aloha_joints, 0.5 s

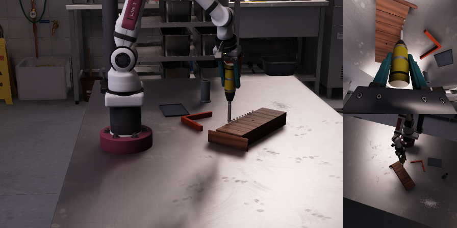R joints 4 10 123 16 48 -97, 348 53 185, 17 30 -94, -86 50 0, 37. Camera 49 -1636 621, 6 95 -30, 100 -6 -1
[0.072, 0.167, 2.148, 0.278, 0.843, -1.692, 0.47]

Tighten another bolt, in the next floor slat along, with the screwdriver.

[0.072, 0.168, 2.152, 0.284, 0.834, -1.695, 0.34]
